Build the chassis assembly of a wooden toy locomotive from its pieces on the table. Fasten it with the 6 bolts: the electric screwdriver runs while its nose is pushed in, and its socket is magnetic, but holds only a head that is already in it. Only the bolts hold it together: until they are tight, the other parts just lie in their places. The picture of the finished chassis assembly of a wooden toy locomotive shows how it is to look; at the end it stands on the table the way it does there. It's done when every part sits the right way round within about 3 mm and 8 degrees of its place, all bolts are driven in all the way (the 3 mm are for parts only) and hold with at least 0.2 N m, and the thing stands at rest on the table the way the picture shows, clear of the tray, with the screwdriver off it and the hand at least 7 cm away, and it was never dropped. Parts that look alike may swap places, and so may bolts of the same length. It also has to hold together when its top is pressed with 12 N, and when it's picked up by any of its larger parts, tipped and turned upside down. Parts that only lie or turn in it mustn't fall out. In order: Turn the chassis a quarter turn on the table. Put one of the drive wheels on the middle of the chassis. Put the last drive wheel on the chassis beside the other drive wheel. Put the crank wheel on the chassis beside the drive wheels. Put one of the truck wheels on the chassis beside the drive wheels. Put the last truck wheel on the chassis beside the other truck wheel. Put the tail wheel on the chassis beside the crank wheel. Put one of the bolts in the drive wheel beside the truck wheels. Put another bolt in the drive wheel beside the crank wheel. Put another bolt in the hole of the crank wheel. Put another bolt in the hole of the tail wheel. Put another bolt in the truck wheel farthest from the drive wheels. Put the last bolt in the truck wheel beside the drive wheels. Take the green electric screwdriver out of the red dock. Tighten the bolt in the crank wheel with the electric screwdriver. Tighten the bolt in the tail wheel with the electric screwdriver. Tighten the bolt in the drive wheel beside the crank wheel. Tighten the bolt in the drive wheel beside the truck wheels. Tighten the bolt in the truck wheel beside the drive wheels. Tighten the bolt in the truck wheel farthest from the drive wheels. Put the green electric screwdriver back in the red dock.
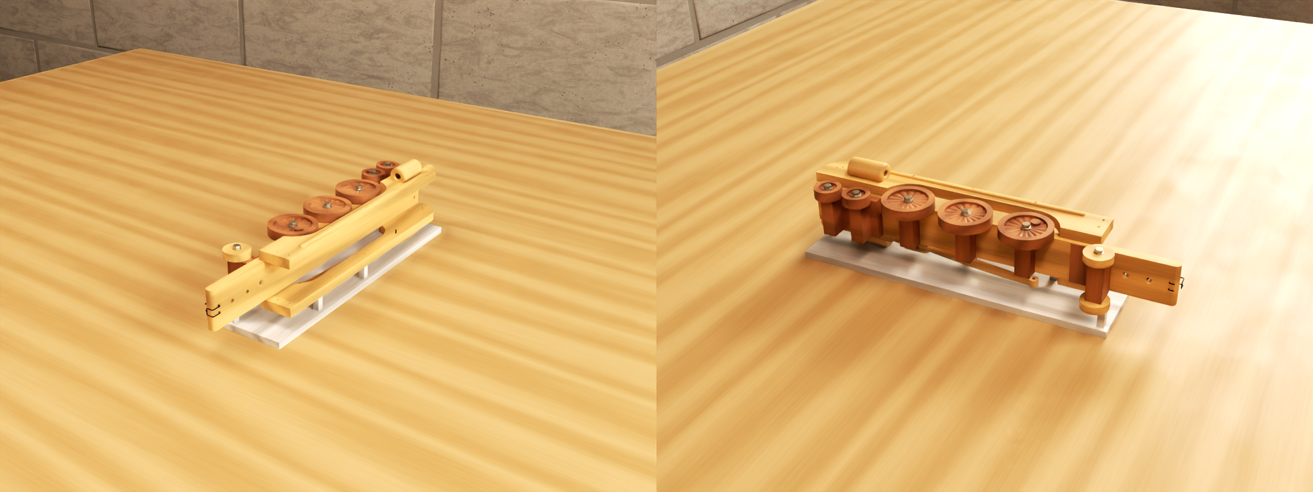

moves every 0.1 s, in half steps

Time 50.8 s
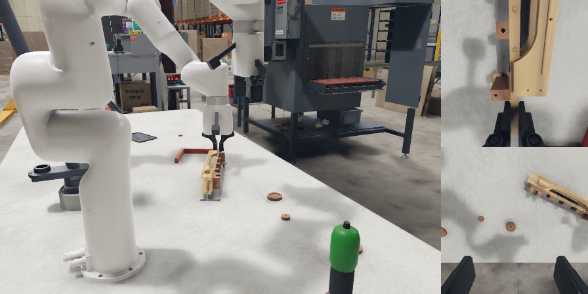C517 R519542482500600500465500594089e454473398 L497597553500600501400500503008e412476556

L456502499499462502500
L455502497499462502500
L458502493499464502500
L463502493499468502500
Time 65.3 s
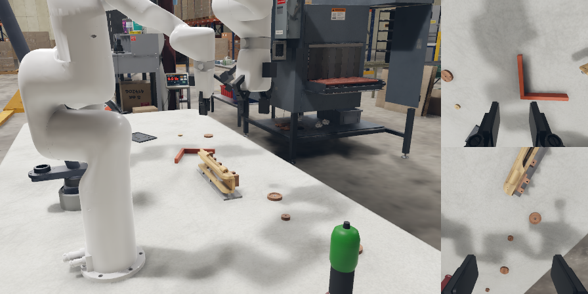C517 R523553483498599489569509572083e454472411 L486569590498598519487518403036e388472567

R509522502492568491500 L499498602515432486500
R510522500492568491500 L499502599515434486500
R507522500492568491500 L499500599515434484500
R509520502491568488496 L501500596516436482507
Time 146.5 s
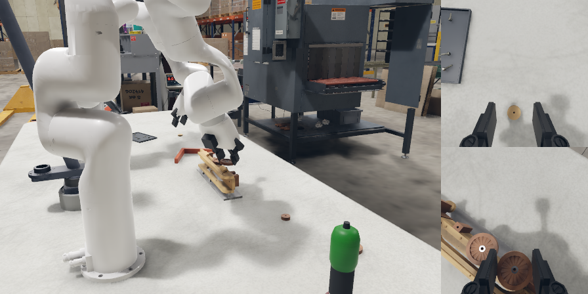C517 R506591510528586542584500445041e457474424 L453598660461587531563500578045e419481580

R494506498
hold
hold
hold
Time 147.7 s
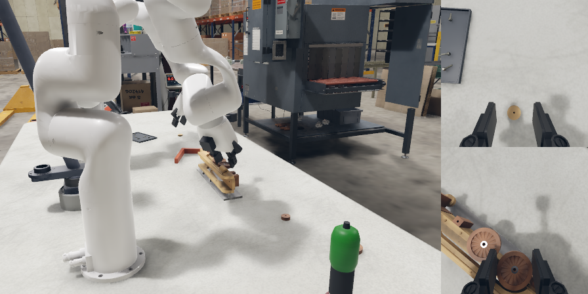C517 R505592509527587542584500446041e457474425 L453598660461587531563500578045e419481580

hold
hold
hold
hold
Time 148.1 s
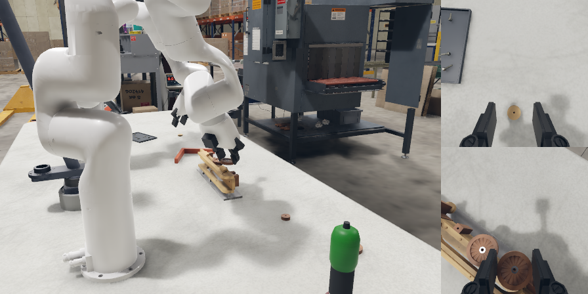C517 R505592510527587542584500446041e457474424 L453598660461587531563500578045e419481580

hold
hold
hold
hold
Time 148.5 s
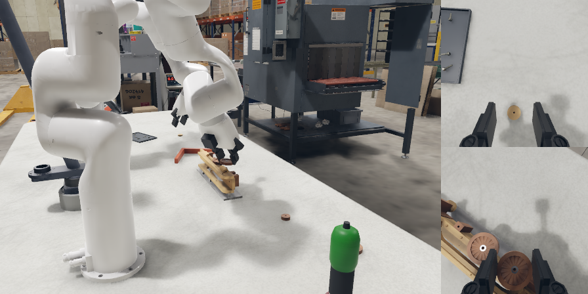C517 R507590510528586543584500445041e457474424 L453598660461587531563500578045e419481580

hold
hold
hold
hold
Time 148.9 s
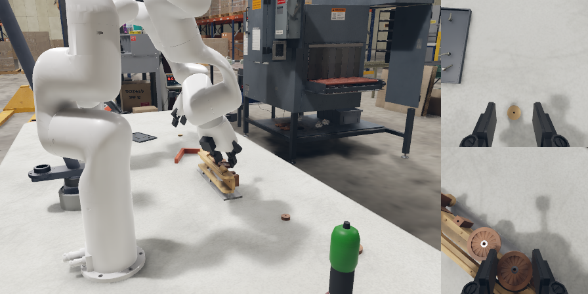C517 R505593509527587541584500446041e457474425 L453598660461587531563500578045e419481580

hold
hold
hold
hold
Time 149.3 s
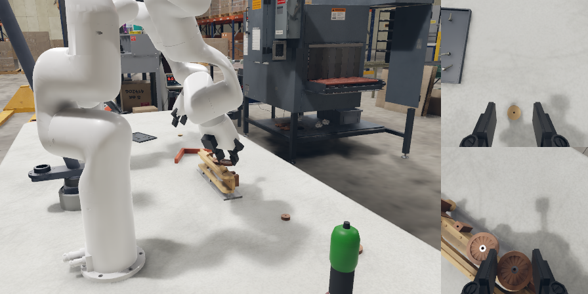C517 R505593509527587541584500446041e457474424 L453598660461587531563500578045e419481580

R495502496
R500494500
R484510491
R503488500
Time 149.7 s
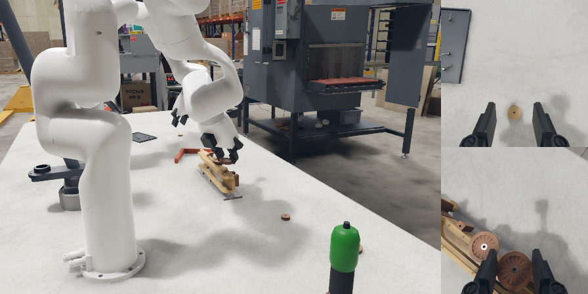C517 R506590510528586543584500445041e456474423 L453598660461587531563500578045e419481580

R488512493
R497496498
hold
hold
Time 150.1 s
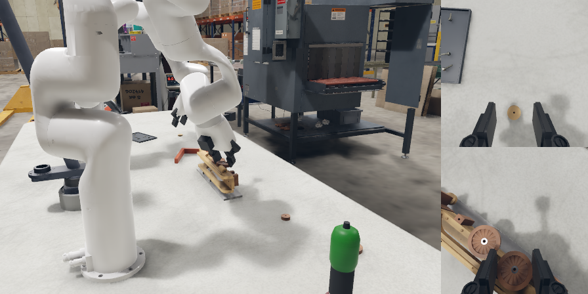C517 R504591509528586542584500446042e456474423 L453598660461587531563500578045e419481580

hold
hold
hold
hold
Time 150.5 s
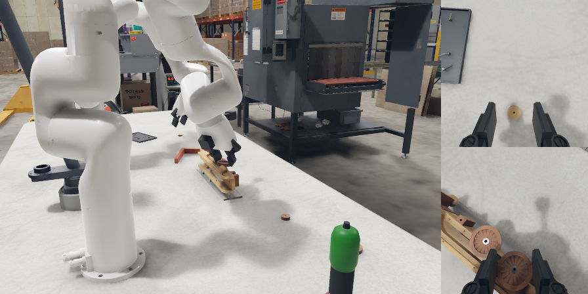C517 R504591509527587542584500446041e456474423 L453598660461587531563500578045e419481580

hold
hold
hold
hold
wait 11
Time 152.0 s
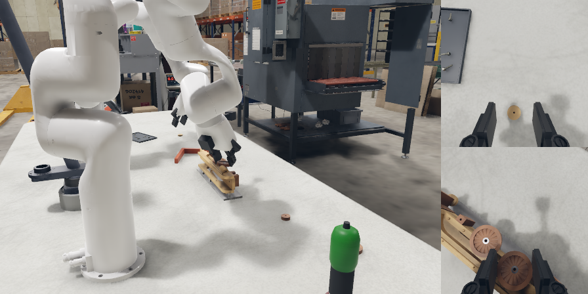C517 R504592509527587542584500446041e456474423 L453598660461587531563500578045e419481580

R500502500
hold
R500504500
R500504500
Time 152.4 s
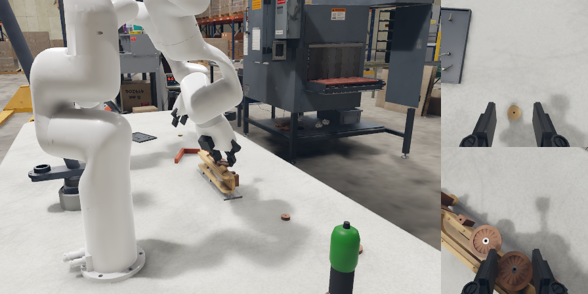C517 R504592509527587542584500446041e456474424 L453598660461587531563500578045e419481580

R500504500
hold
hold
hold
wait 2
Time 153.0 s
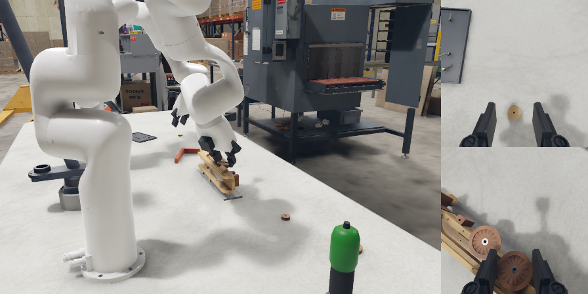C517 R504592509527587542584500446041e457474424 L453598660461587531563500578045e419481580

hold
hold
hold
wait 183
R500498500
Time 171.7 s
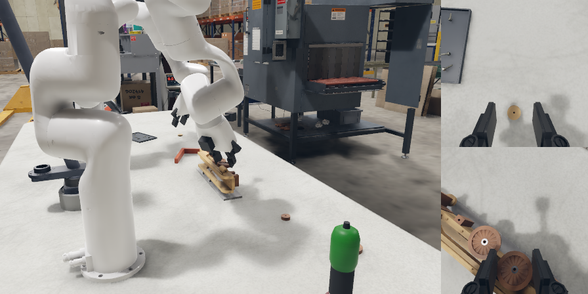C517 R504592509527587542584500446041e457474424 L453598660461587531563500578045e419481580

R499492502
R499484502
R500478500
R500474500
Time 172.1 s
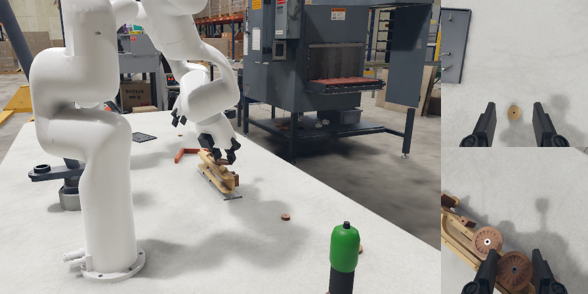C517 R504590509527587542584500446041e455473421 L453598660461587531563500578045e419481580

R494472498500502500500
R481470498498510499500
R464476495498518499500
R442480494498528496500e462496464
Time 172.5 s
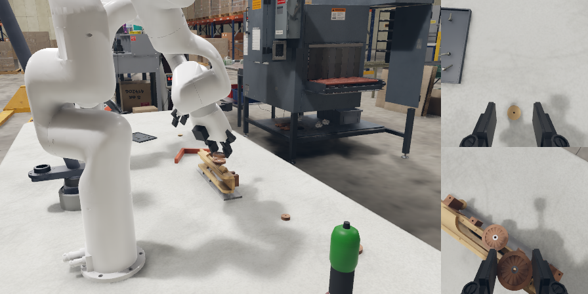C517 R501585509530586541581499442041e451472414 L453598660461587531563500578045e419481580

R418496486496536495500
R414506486499542492500
R422530484500544493500
R434550488503542490500
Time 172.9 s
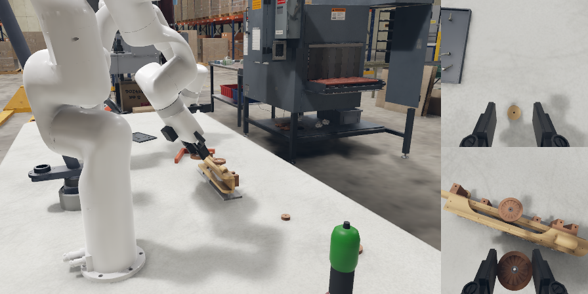C517 R483586506544585529560496420041e444472410 L453598660461587531563500578045e419481580

R450566493503540490500
R468570499504532491500
R483566500503522492500
R491552498502514494500
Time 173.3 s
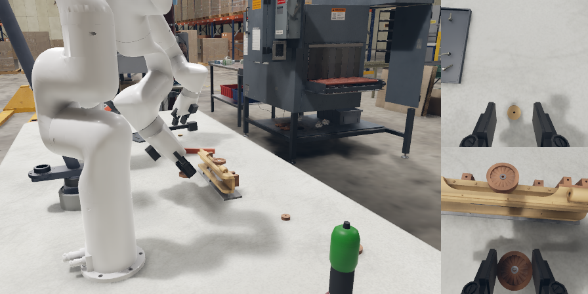C517 R476600504555581519539495408041e449473425 L453598660461587531563500578045e419481580

R496536499
R497522500
R500514500
R499504502
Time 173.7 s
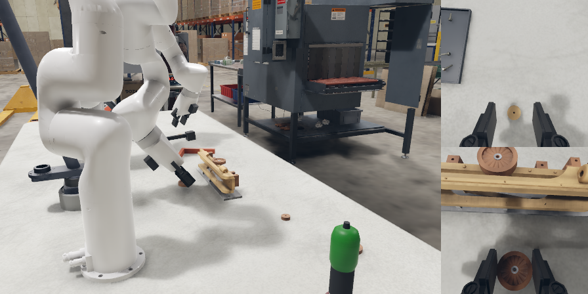C517 R475605505557580518537495407041e452475431 L453598660461587531563500578045e419481580

hold
hold
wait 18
R500502500
R500504500
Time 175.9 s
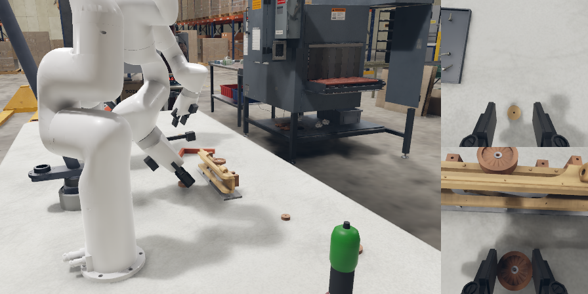C517 R475606504557580518537495407041e452475431 L453598660461587531563500578045e419481580

R500506500
R500508500
R500510500
R500508500
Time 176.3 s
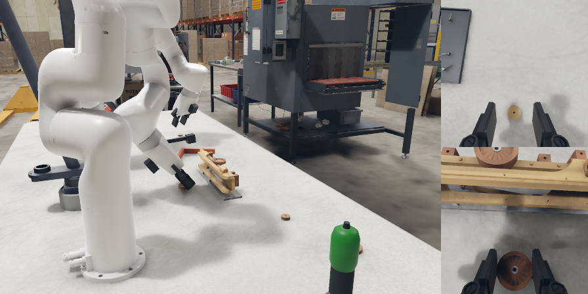C517 R475607504557580518537495407041e453476433 L453598660461587531563500578045e419481580

R502504501
hold
hold
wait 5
R498502499
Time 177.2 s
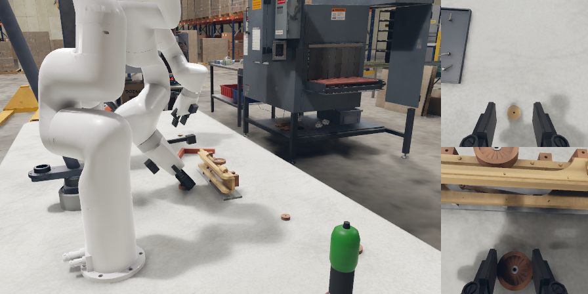C517 R475608505557580518537495407041e453476433 L453598660461587531563500578045e419481580

hold
R500504500
hold
R500502500
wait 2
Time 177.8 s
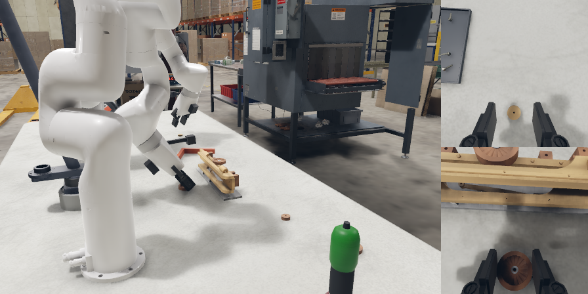C517 R475608504557580518537495407041e453476433 L453598660461587531563500578045e419481580

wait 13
R500502500500500500515
hold
hold
hold
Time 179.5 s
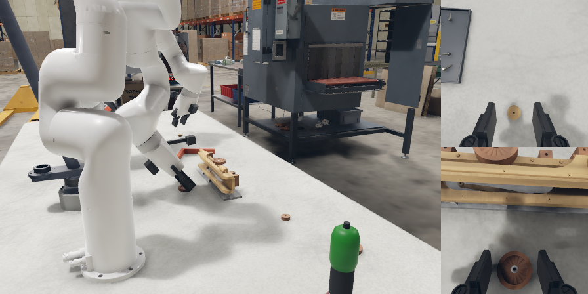C517 R475608504557580518537495407055e453476434 L453598660461587531563500578045e419481580

hold
R500496500
R500492500
R500486500
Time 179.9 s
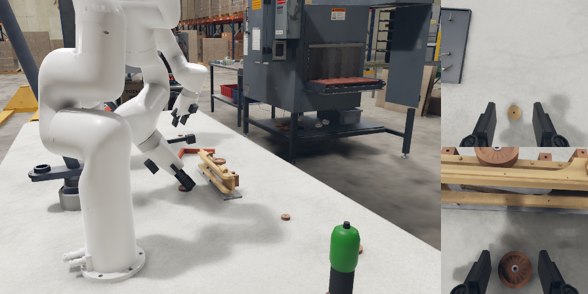C517 R475607505557580518537495407057e453476433 L453598660461587531563500578045e419481580

R500480500
R502474501
R502474501
R501480498
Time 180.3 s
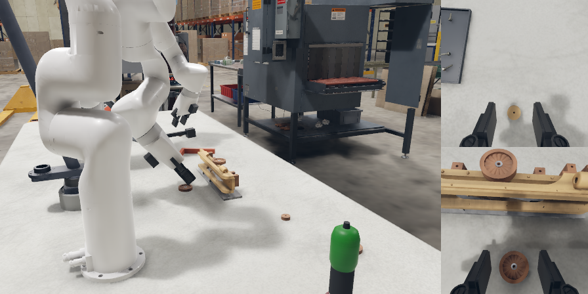C517 R475602505557580518537495407057e451474428 L453598660461587531563500578045e419481580

R500486500
R500492500
hold
hold
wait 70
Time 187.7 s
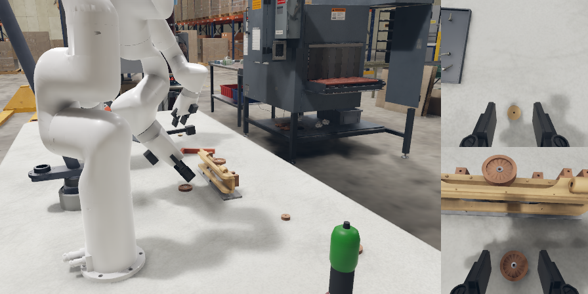C517 R475601505557580518537495407057e450474426 L453598660461587531563500578045e419481580

R500496500 L502494497500502500500
R500492500 L504484491497506500500
R500480500 L507468478494512498500
R498472499 L505450464491520498500
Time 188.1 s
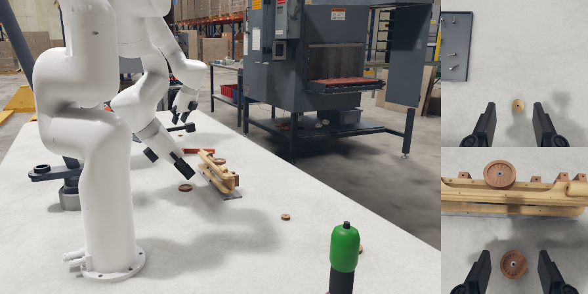C517 R475598505557580519537495407057e449473424 L453593657464588531568502573045e416479578

R500462500 L509436452490526497500
R501456498 L511428438488532496500
R509450494502506504500 L512430424485534496500
R519458482504512508500 L510438416485534496505
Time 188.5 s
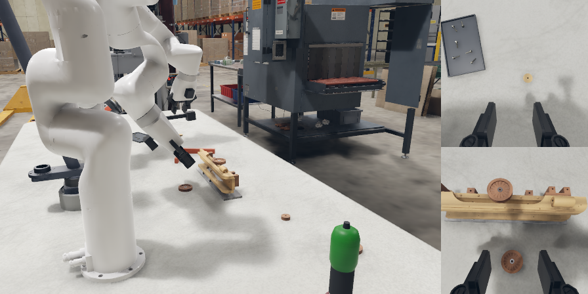C517 R476589503556581518535497406057e444472416 L456579643473592530583506555045e398473572

R538464469506522512500 L512446407488536496500
R551472455507532518500 L513458405490534497500
R569478441509542522500 L517470396490536497500
R577486430511548523500 L516478398491536496500
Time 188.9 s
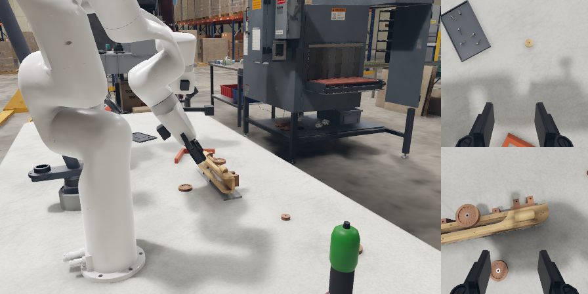C517 R488583493548587510510505401057e440472404 L459571623484594530595506531050e379472566

R580492425509550524500 L516488395491536496500
R576494432509550522500 L515492396491534496500
R578496431506554519500 L515496392494536495500
R577498433504554518500 L514498394495538494505
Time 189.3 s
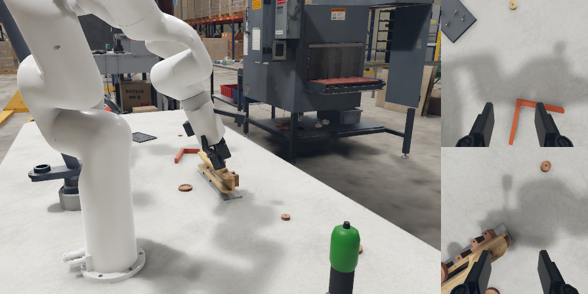C517 R504582478536593499472510405057e439473399 L462569600495596528600503505050e367475565

R579496434502554517500 L515498396495536494500e458514516
R574500430499552514508 L514496401496536495500
R578500428499556512500 L515498396498538496500
R573500432497554510500 L515500396499536494500
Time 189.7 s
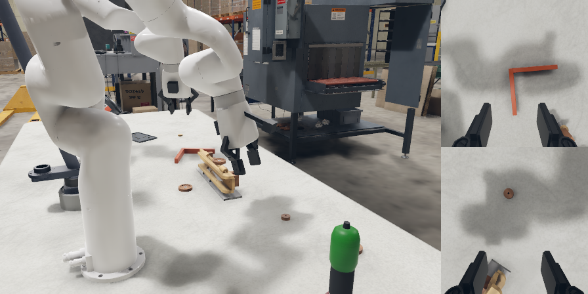C517 R520582464524596488437506423065e442472403 L464569579506596527598500478055e359478568

R578500428494556511500 L517500390500536493500
R581500428493556510500 L514502391500536493500
R579502427491556506500 L514504394500538493500
R578500428489554504500 L517506396502538494505e524492515
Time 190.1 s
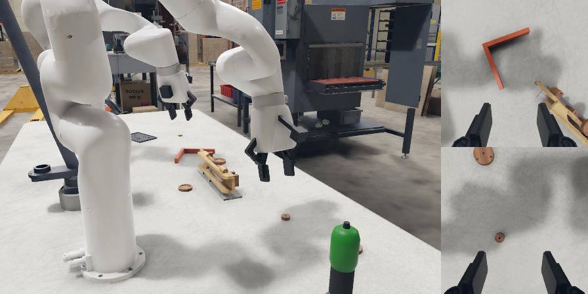C517 R536582449510597476411498454065e451472410 L467569557518595524588495453055e359478570

R578502428488554503500 L519510394504538495500
R578502428486554502500 L519510394505536494510
R577508430483554500500 L516516395506536492500
R580514430481554498500 L516524395506536492500
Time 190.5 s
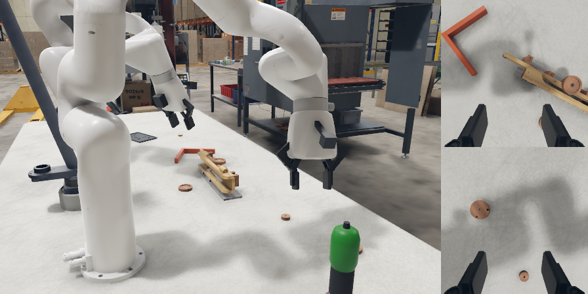C517 R551583435499594466401494488065e465475419 L470571537528593523574495433065e367475570

R574524430481552498500 L516532402508534493500
R573528435481550496500 L516542402509536492500
R559536444481542496500 L516554412512536491500
R548540459484532495500 L516562418512534491500
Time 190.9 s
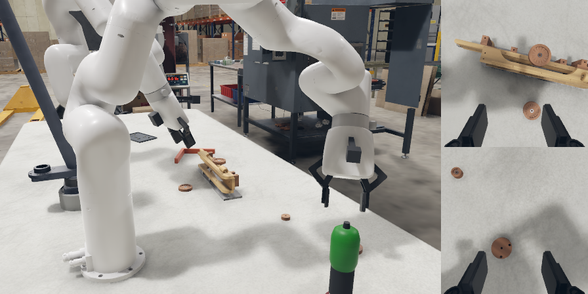C517 R566590421485589456404498527065e482483427 L474581515539589521552498415065e381472562

R533542472488522496500 L512566430509530492500
R517536488492512497500 L508564449508524493500
R508528496 L505558466505516496500
R501518496 L505546484502508497500
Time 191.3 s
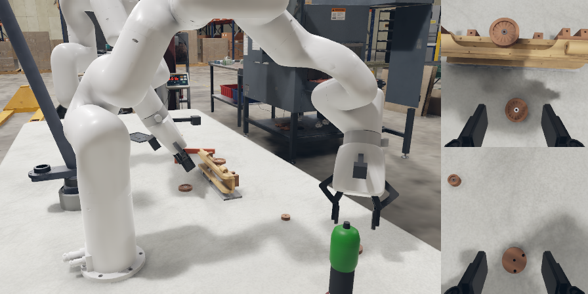C517 R570596418483587453406500535065e489489431 L475593505545587520539501408065e398473554

R500508500 L504530495500504497500
L502520501
hold
L500504503
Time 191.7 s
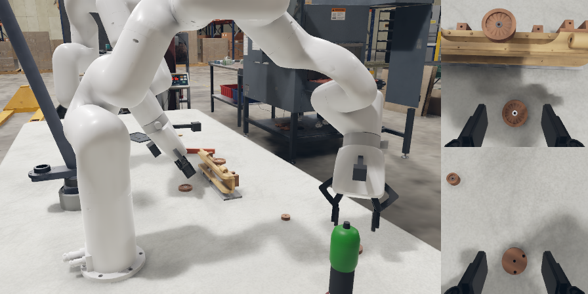C517 R570597418483587453406500535065e490490431 L476598504546587519538500407065e402474553

hold
hold
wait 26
L500502500
L500508500500500500492
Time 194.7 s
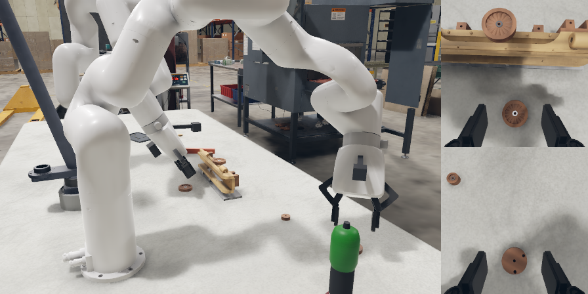C517 R570597418483587453406501535065e489489431 L475598505546587519538500407065e403474553

L500516500
L502526501500500500487
L503530500501500498500
L501530498
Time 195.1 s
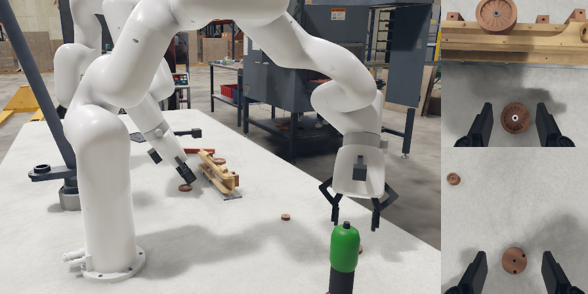C517 R570597418483587453406501535065e489489431 L476603504547586519538500407052e407475551

L500526497
L500520500
L500514500
L500506500
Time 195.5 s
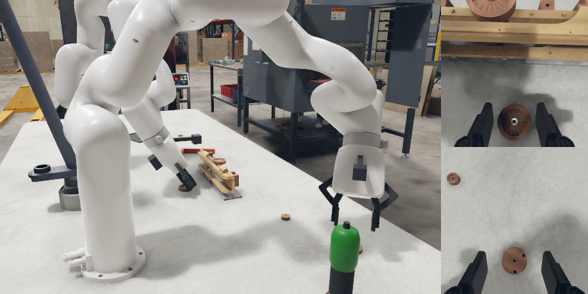C517 R570597418483587453406501535065e489489431 L476607504547586519538500407052e412477549

hold
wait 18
L500500500500500500486
hold
hold
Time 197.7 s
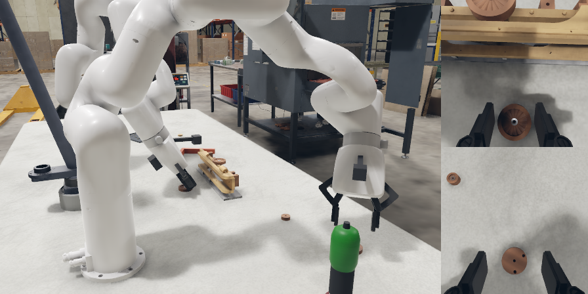C517 R570597418483587453406501535065e489489431 L476607504547586519538500407044e412477549

hold
hold
hold
L500502500500500500495
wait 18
L500500500
L500496500
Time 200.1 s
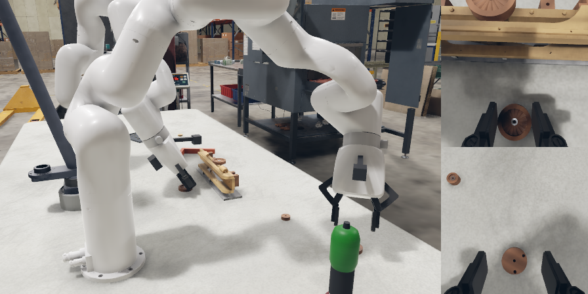C517 R570597418483587453406501535065e489489431 L476607504547586519538500407042e412477549

L500488500
L500474500500498500500
L503460500499494502500
L507442498499488502500
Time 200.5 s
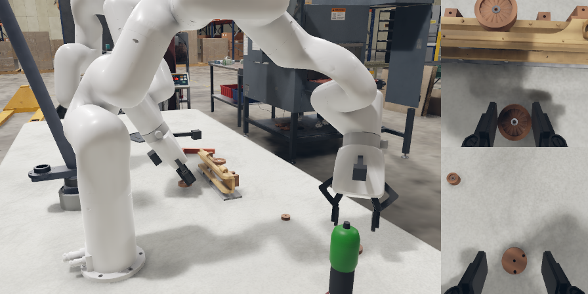C517 R570597418483587453406501535065e489489431 L476602504546586520539500408042e407475551

L513432500499480502500
L522426497499470502500
L536430499499460504500
L553438492500456503500
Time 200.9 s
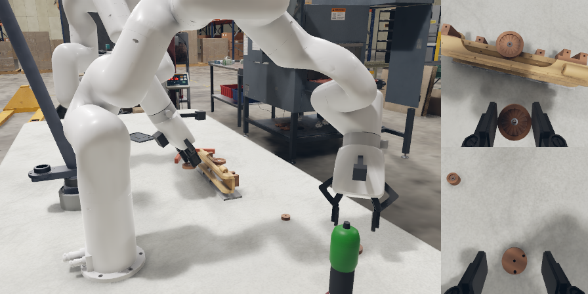C517 R570597418483587453406501535065e489489431 L479590504542587526554500416042e401473553

L566462492502456501500
L579480491503458500500
L578492493504462498500
L560504497504472498500
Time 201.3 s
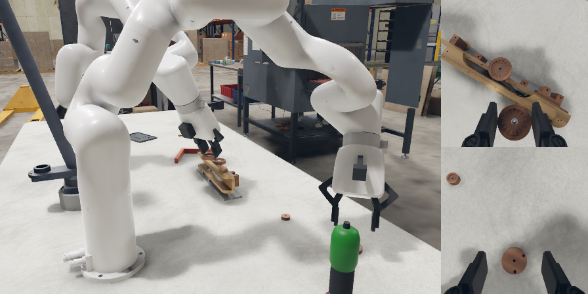C517 R570597418483587453406501535065e489489431 L495582502529587539579501439041e415478548

L540508497502482497500
L520510497
L507508498
L500504500500500500500
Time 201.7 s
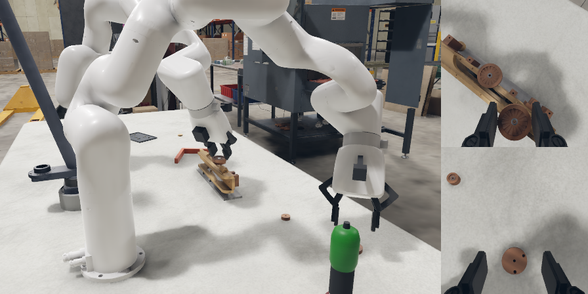C517 R570597418483587453406501535065e489489431 L501584502527586542584501445041e420481546

hold
hold
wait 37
L502500504
L506502509
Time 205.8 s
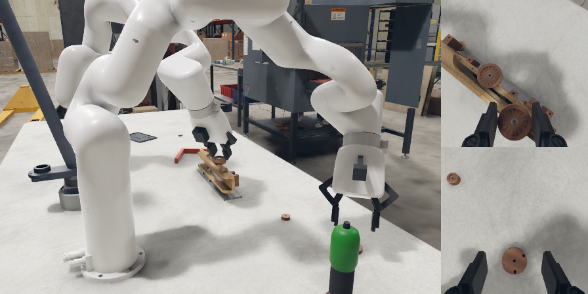C517 R570597418483587453406501535065e489489431 L501584502527586542584501445041e420481546

L511502518
L515504526
L516506529
L514512525
